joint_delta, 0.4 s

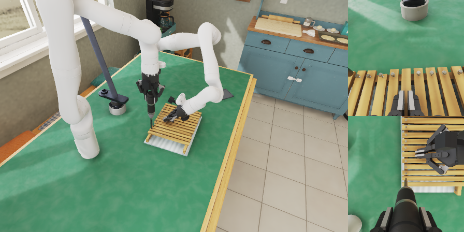R joints 12 8 -38 108 6 66 42, 287 -95 266, 0 0 -100, 100 8 0, 36. L joints 11 65 -39 78 1 77 137, 334 -1 71, -70 -12 -70, -8 99 -10, 4. Camera 678 -801 889, -26 69 -67, 92 40 5

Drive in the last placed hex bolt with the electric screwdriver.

R512510497497508496483490 L500503502504502490502503
